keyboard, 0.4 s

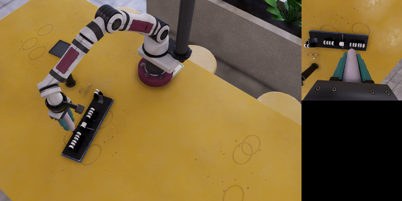R -307 967 485, 1 100 1, -37 1 -93, 29. Camera 1875, 0 85 52, 100 0 0

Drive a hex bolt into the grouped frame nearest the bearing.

> x29
